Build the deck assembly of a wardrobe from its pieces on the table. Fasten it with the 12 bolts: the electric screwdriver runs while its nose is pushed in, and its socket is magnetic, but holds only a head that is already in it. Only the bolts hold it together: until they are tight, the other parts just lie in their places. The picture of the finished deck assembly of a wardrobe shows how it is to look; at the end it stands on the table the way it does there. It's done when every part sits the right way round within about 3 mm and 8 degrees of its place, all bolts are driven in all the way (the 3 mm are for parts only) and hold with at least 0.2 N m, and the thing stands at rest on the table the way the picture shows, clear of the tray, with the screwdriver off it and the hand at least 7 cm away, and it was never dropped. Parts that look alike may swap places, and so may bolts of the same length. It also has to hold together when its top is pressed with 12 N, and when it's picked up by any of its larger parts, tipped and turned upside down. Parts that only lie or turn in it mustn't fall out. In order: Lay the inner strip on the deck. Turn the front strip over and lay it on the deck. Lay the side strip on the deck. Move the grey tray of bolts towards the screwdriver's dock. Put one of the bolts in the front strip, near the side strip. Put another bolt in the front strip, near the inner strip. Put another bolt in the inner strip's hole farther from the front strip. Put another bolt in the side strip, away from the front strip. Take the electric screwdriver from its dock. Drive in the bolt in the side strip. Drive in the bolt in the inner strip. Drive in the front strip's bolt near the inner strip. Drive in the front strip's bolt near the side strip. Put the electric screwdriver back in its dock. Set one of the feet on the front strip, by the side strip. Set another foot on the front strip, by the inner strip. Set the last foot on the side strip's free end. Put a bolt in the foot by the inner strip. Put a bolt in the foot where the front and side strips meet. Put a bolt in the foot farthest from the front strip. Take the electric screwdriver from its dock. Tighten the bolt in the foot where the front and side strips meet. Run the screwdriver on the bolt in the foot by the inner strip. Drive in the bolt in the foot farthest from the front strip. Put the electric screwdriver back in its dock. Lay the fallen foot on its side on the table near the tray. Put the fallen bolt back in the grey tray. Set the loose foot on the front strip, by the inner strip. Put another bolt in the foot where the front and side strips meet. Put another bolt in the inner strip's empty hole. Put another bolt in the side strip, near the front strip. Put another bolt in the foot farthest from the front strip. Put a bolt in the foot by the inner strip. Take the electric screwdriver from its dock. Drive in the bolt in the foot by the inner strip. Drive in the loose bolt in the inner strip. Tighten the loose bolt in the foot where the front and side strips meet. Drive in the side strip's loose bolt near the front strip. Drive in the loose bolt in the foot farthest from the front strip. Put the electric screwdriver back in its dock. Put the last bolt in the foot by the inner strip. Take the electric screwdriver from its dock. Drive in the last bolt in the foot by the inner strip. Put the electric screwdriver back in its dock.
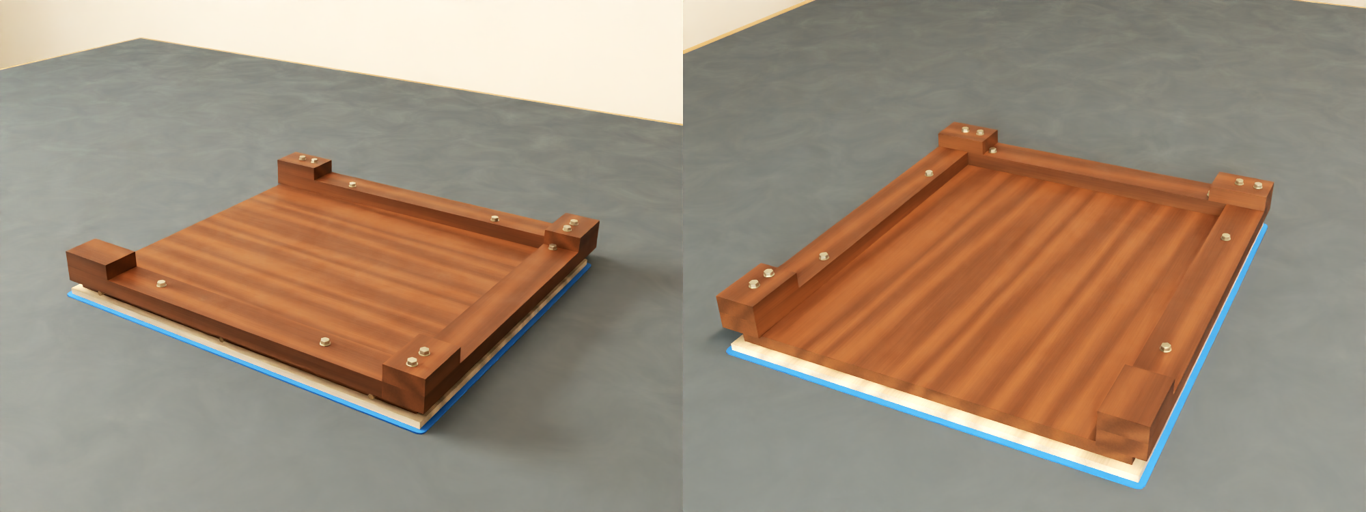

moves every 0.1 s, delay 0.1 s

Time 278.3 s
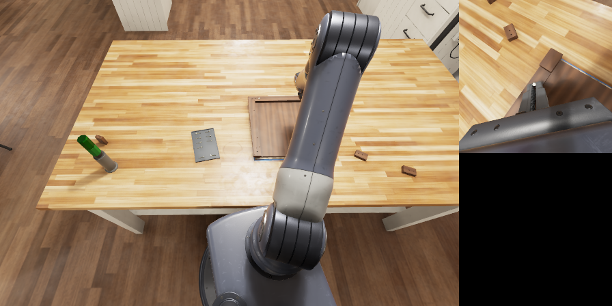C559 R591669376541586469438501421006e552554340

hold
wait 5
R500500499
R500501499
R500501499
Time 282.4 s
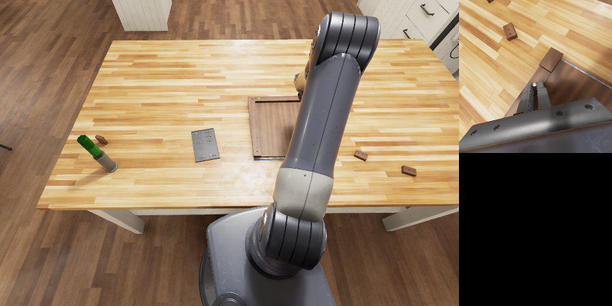C559 R591670376541585469438501421011e552555341

hold
hold
hold
hold
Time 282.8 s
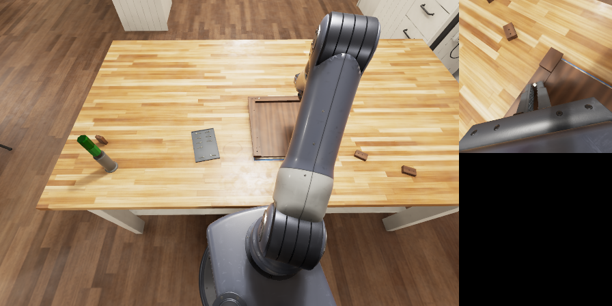C559 R591670376541585469438501421011e552555341

hold
hold
hold
hold
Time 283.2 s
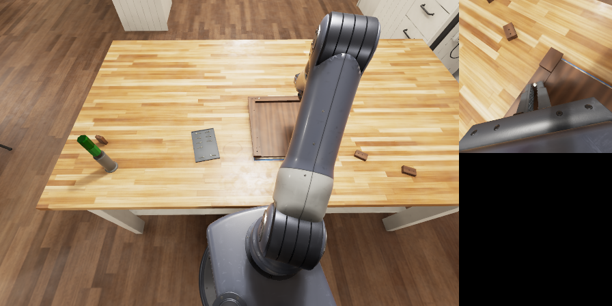C559 R591670376541585469438501421011e552555341

hold
hold
hold
hold
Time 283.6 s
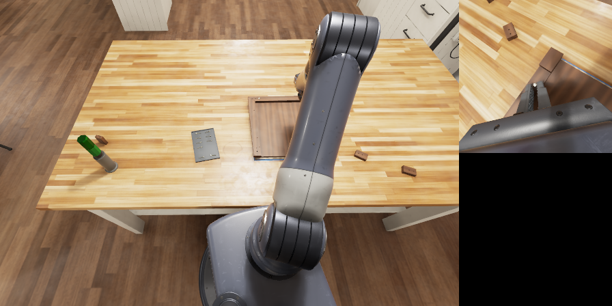C559 R591670376541585469438501421011e552555341

hold
hold
hold
hold
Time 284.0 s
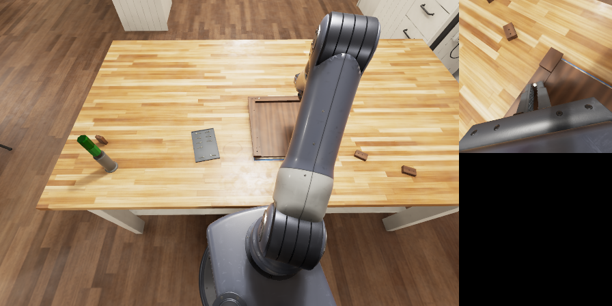C559 R591670376541585469438501421011e552555341

hold
hold
hold
hold
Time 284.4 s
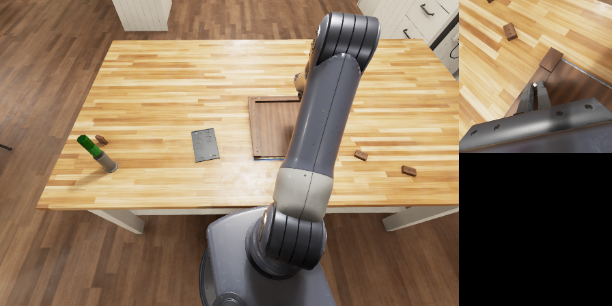C559 R591670376541585469438501421011e552555341

hold
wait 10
R500497500
R499494500
R493491500501499503500
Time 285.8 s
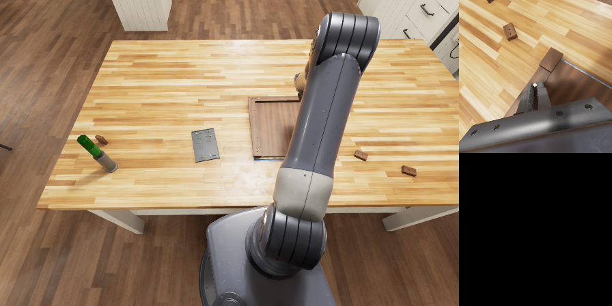C559 R591669376541585469438501421011e552554340

R486489499501497506500
R475490500503495511500
R463493501504493515500
R452497502505491520500
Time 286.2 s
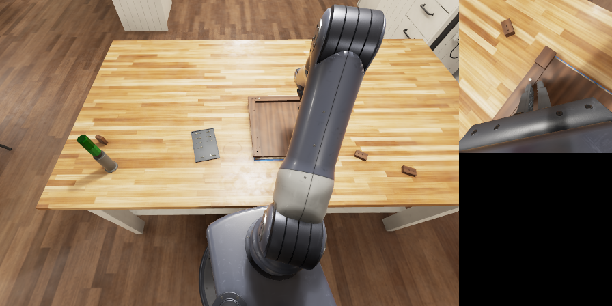C559 R583665376532591474443497418011e549548335

R444501503506490523500
R441501502506489524500
R441500502506489525500
R440499502506489525500
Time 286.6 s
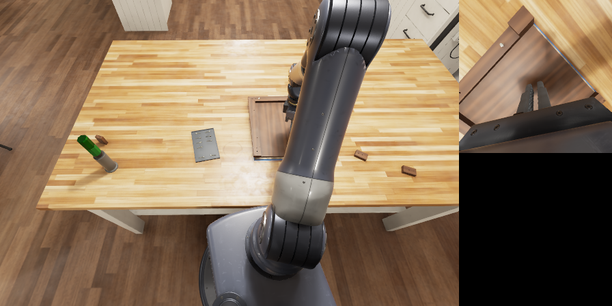C559 R562665377508598483457488410011e546544332

R441498502507489525500
R442498501506489525500
R443498502506489525500
R442499502506489526500
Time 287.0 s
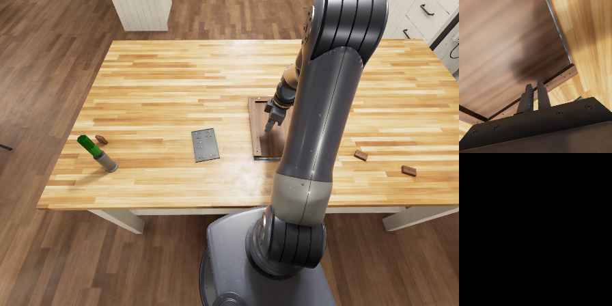C559 R536664378474596491478485404011e543542331

R444500502506489525500
R445502502506489525500
R446504501506490524500
R453507501506491521500
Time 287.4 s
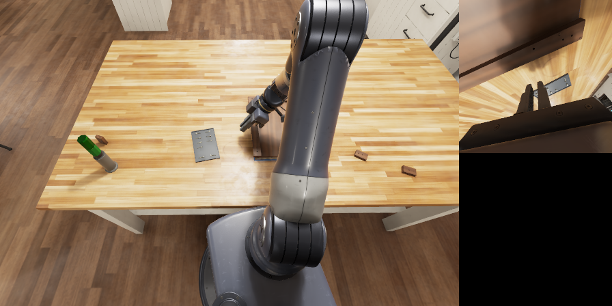C559 R508665379439579492502491400011e539549338

R461509500505492518500
R473508500503495513500
R483506500502497509500
R492503499
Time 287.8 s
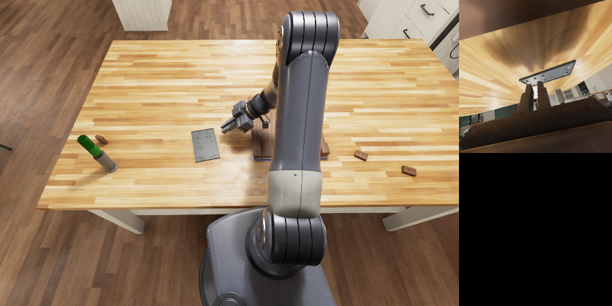C559 R494668380424565489513498401011e537556344

hold
hold
hold
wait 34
R497500499
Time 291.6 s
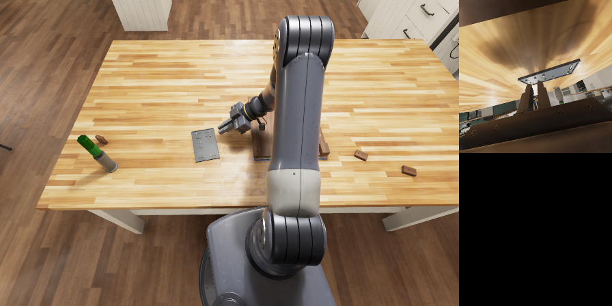C559 R492669380422562489514500401011e536558346

R492502499500499500500
R485505498
R481507496500499501500
R482508496
